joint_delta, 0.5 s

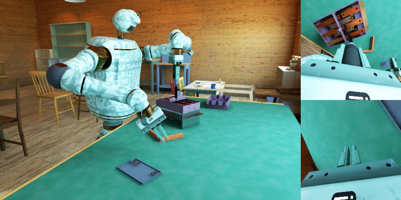R joints 61 79 -72 111 88 -48 100, 498 -361 84, 46 29 -84, -68 -50 -54, 9. L joints 111 18 -85 104 142 -118 -24, 423 26 283, -1 -1 -100, 50 -87 0, 37. Torso joints 277. Base. Camera 800 -1144 445, -41 88 -23, 91 41 -1

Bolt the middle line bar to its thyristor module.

R589456446333591278834501 L504500501499504499501490 T499 B500500500
